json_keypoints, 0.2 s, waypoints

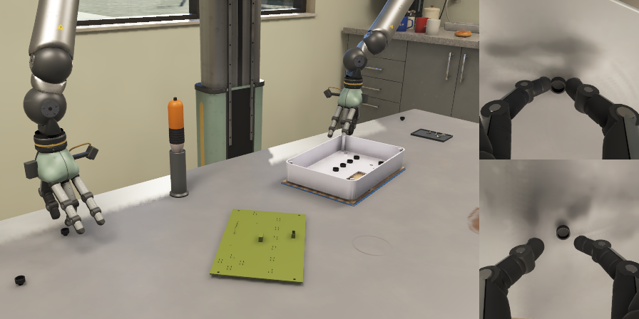R 231 -705 45, 1 1 -100, 98 21 2, 30, tips 0 -25 145, 23 103 129, 0 23 146, -23 103 129. L 170 278 25, 1 -2 -100, -26 97 -2, 13, tips 0 15 145, 23 -92 138, 0 -15 146, -23 -91 138. Base. Camera 1172 -986 514, -73 58 -35, 62 78 1
{"right": {"points": [229.4, -705.4, 164.5, 206.7, -709.8, 44.2, 255.6, -699.2, 45.0], "thumb": [0.0, -24.8, 145.0], "index": [23.0, 102.7, 129.0], "middle": [0.0, 23.0, 146.4], "ring": [-23.0, 102.5, 129.0]}, "left": {"points": [168.2, 280.3, 145.4, 165.3, 294.2, 25.1, 173.7, 262.5, 25.7], "thumb": [0.0, 15.1, 144.9], "index": [23.0, -91.7, 137.7], "middle": [0.0, -15.5, 146.3], "ring": [-23.0, -91.2, 138.0]}, "base": [0.0, 0.0, 0.000]}

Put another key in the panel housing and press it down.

{"right": {"points": [229.3, -705.4, 164.6, 206.5, -709.9, 44.2, 255.6, -699.2, 45.0], "thumb": [0.0, -24.9, 145.0], "index": [23.0, 102.6, 129.1], "middle": [0.0, 22.7, 146.3], "ring": [-23.0, 102.6, 128.9]}, "left": {"points": [176.9, 273.6, 172.6, 175.6, 281.2, 52.4, 180.7, 261.9, 52.8], "thumb": [0.0, 11.5, 143.5], "index": [23.0, -91.6, 137.8], "middle": [0.0, -9.9, 144.6], "ring": [-23.0, -91.1, 138.0]}, "base": [0.1, 0.0, 0.000]}
